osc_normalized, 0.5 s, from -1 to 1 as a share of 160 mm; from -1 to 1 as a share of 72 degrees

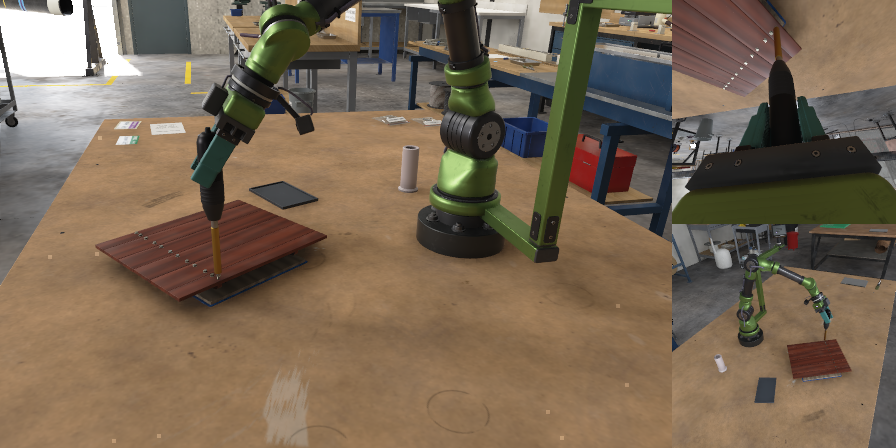R 477 135 211, 54 -1 -84, 0 100 -2, 38. Camera 472 911 459, -22 -89 -40, -97 23 2

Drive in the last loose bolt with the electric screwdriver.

[0.005, -0.003, -0.049, 0.000, 0.000, 0.000, 0.99]
